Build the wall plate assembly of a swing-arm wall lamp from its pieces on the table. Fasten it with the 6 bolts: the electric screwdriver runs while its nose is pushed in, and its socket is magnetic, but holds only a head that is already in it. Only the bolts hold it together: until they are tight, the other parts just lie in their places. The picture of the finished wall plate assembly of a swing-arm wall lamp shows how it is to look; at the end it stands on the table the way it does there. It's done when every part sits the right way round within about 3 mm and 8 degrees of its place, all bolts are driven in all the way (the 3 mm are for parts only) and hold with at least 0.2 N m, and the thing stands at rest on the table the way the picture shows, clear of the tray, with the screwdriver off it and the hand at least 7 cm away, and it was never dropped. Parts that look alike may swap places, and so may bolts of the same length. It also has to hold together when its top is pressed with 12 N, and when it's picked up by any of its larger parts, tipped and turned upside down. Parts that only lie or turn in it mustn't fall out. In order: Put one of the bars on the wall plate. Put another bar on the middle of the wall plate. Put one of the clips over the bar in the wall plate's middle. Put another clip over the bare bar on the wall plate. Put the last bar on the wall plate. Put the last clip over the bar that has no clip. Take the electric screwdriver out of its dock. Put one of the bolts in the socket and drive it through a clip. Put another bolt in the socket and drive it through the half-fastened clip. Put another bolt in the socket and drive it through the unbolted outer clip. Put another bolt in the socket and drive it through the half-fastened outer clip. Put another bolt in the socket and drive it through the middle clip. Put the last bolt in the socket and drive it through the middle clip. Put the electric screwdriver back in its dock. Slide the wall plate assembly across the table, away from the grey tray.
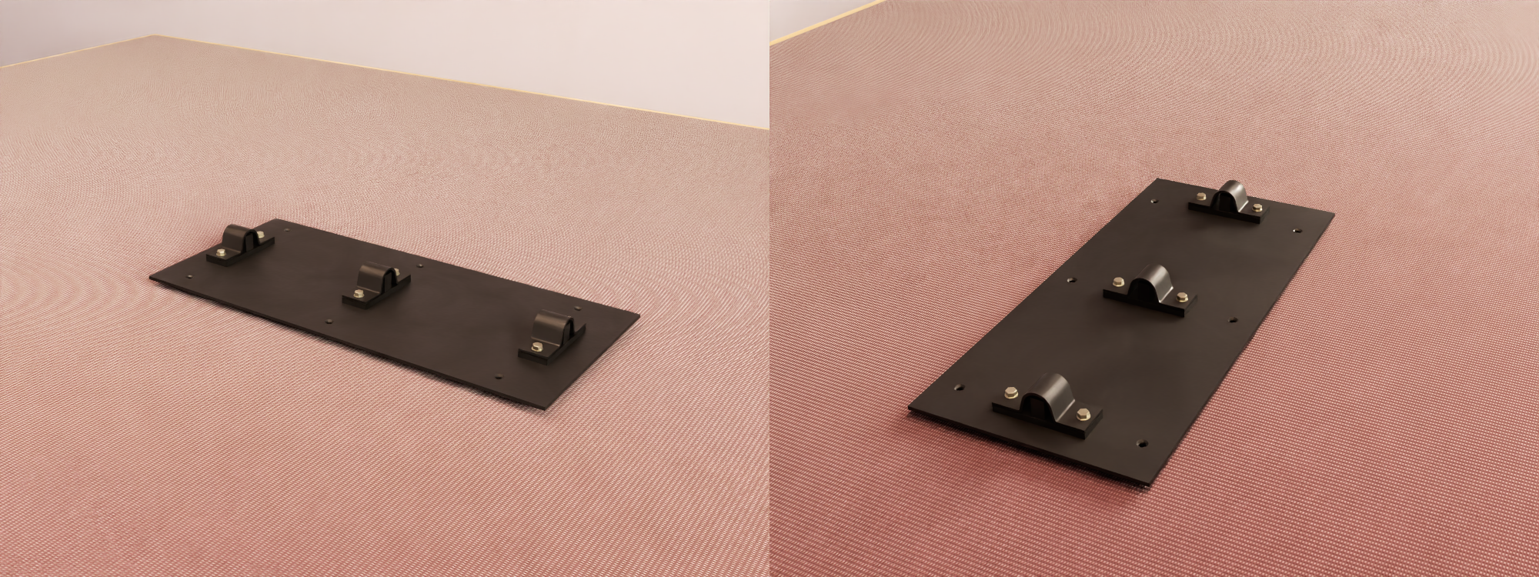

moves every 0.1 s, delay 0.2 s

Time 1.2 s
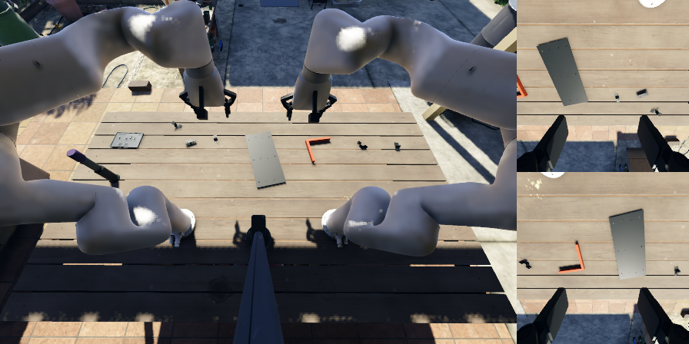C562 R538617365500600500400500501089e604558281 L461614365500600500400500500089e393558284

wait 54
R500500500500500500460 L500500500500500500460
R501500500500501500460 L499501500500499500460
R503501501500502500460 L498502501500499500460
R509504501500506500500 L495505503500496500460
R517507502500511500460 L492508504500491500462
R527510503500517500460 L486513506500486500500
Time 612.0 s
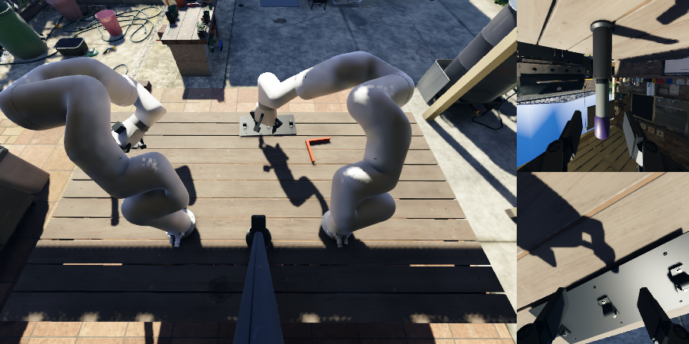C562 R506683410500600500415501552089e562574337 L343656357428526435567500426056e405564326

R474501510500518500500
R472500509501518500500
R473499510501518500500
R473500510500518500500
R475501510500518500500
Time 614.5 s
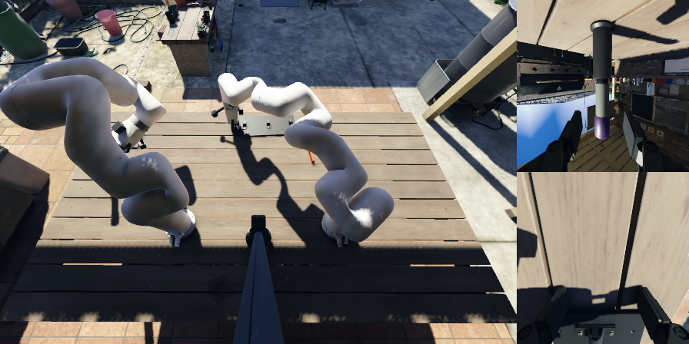C562 R466694425500600500494500600089e536614346 L343656357428526435567500426056e405564326

hold
hold
hold
hold
hold
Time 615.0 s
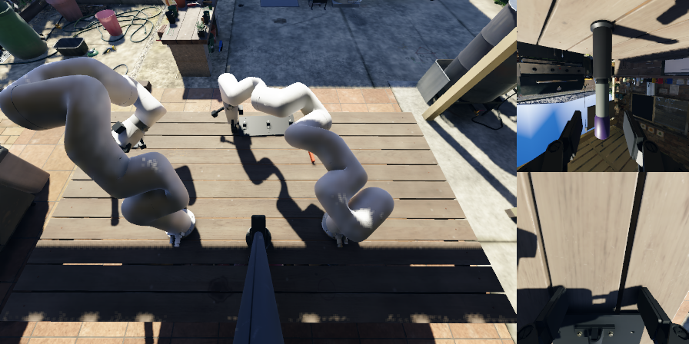C562 R466694425500600500494500600089e536614346 L343656357428526435567500426056e405564326

hold
hold
hold
hold
hold
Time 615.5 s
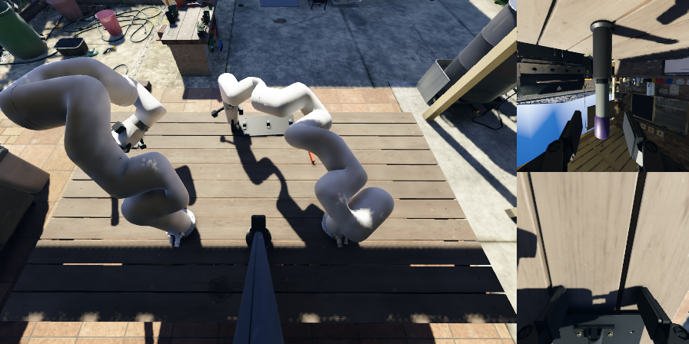C562 R466694425500600500494500600089e536614346 L343656357428526435567500426056e405564326

hold
hold
hold
hold
hold
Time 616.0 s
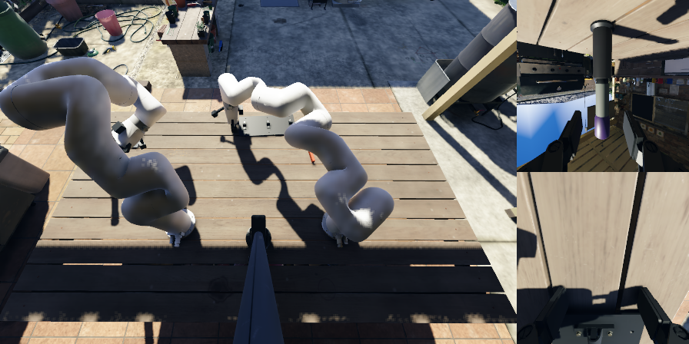C562 R466694425500600500494500600089e536614346 L343656357428526435567500426056e405564326

hold
hold
hold
hold
hold
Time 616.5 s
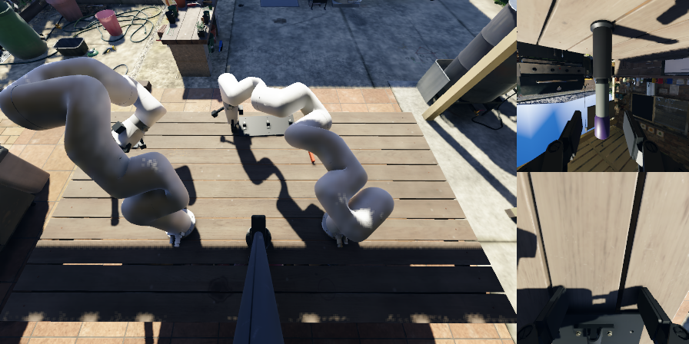C562 R466694425500600500494500600089e536614346 L343656357428526435567500426056e405564326

hold
hold
hold
hold
hold
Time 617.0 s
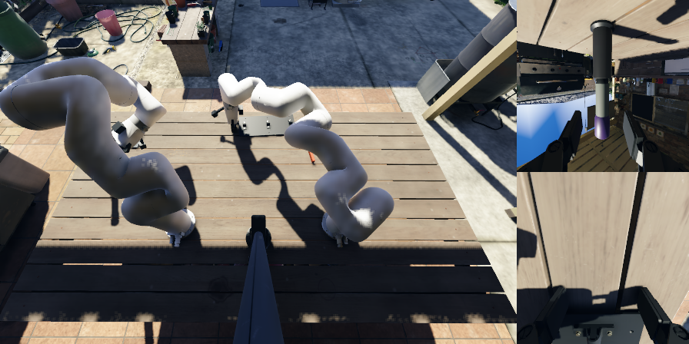C562 R466694425500600500494500600089e536614346 L343656357428526435567500426056e405564326

hold
hold
hold
hold
hold
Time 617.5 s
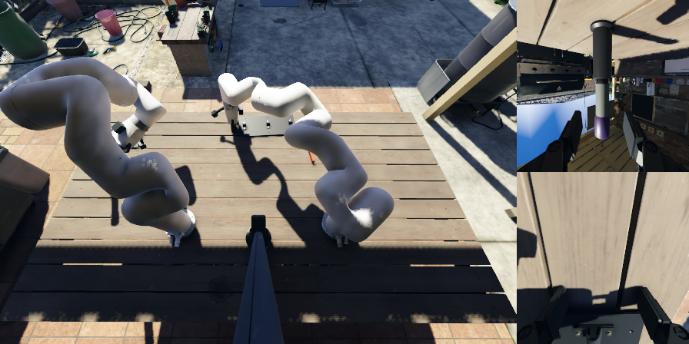C562 R466694425500600500494500600089e536614346 L343656357428526435567500426056e405564326

hold
hold
hold
hold
hold
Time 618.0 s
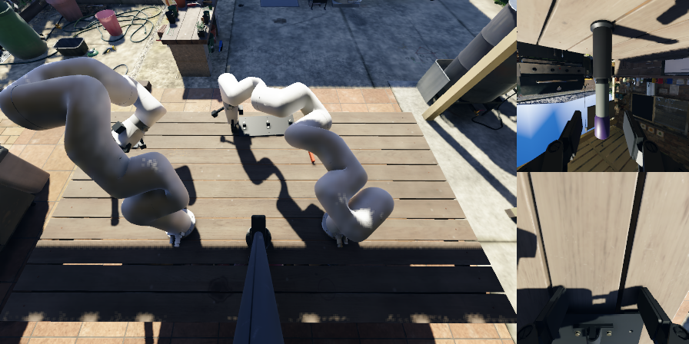C562 R466694425500600500494500600089e536614346 L343656357428526435567500426056e405564326

hold
hold
hold
hold
hold
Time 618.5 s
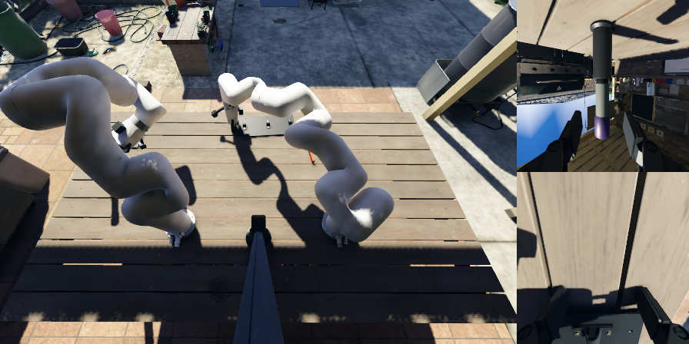C562 R466694425500600500494500600089e536614346 L343656357428526435567500426056e405564326

hold
hold
hold
hold
hold
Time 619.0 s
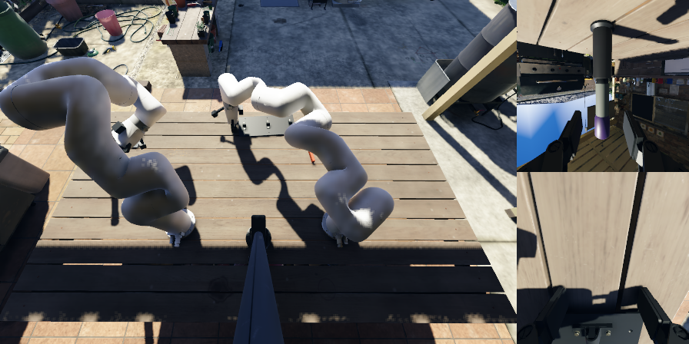C562 R466694425500600500494500600089e536614346 L343656357428526435567500426056e405564326

hold
hold
hold
hold
hold
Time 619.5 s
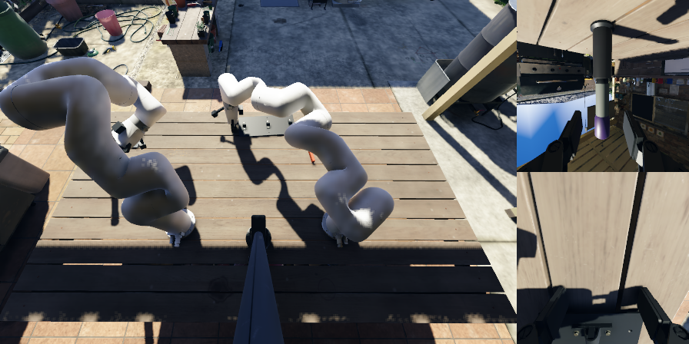C562 R466694425500600500494500600089e536614346 L343656357428526435567500426056e405564326

hold
hold
hold
hold
hold
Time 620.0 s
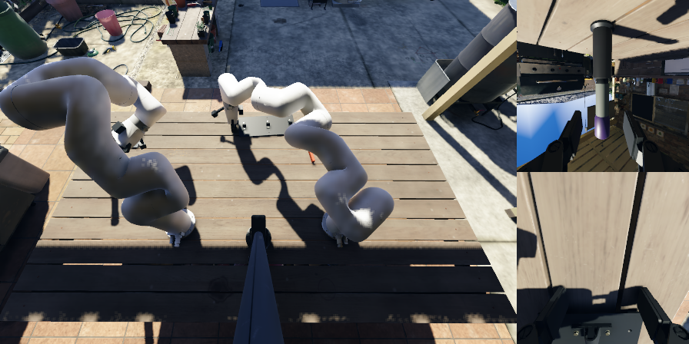C562 R466694425500600500494500600089e536614346 L343656357428526435567500426056e405564326

hold
hold
hold
hold
hold
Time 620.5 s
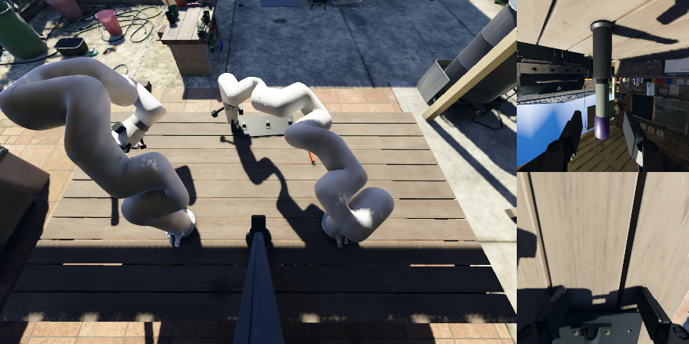C562 R466694425500600500494500600089e536614346 L343656357428526435567500426056e405564326

hold
hold
hold
hold
hold
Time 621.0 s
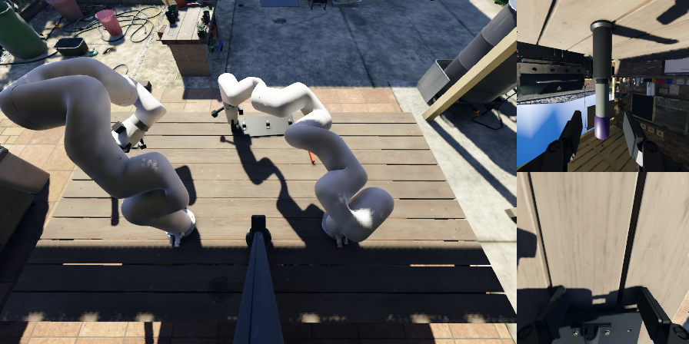C562 R466694425500600500494500600089e536614346 L343656357428526435567500426056e405564326

hold
hold
hold
hold
hold
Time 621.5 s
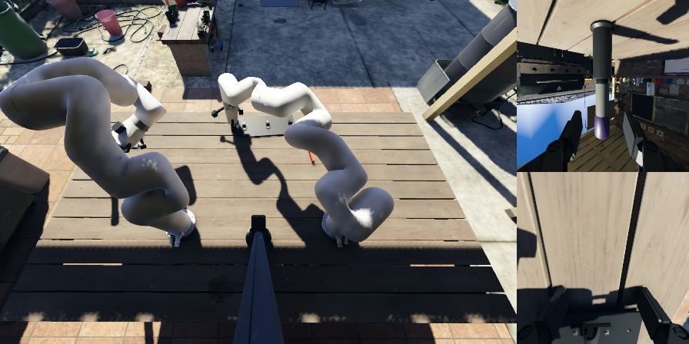C562 R466694425500600500494500600089e536614346 L343656357428526435567500426056e405564326

hold
hold
hold
hold
hold
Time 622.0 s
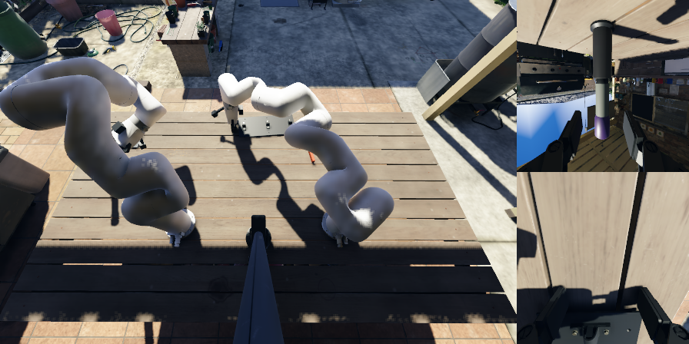C562 R466694425500600500494500600089e536614346 L343656357428526435567500426056e405564326

hold
hold
hold
hold
hold
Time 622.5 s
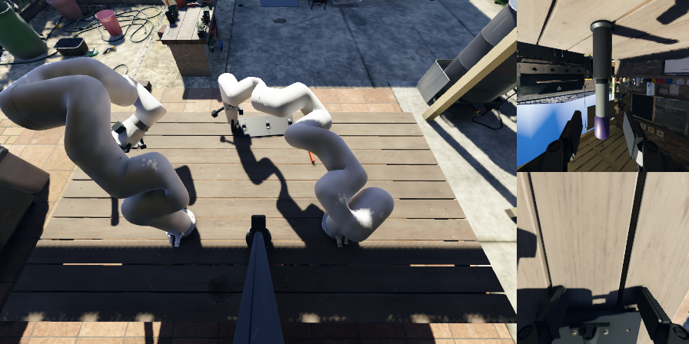C562 R466694425500600500494500600089e536614346 L343656357428526435567500426056e405564326

hold
hold
hold
hold
hold
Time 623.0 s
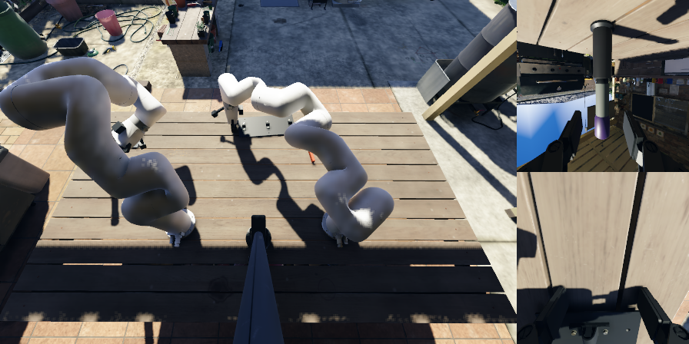C562 R466694425500600500494500600089e536614346 L343656357428526435567500426056e405564326

hold
hold
R501500500
R501500499
R502499499
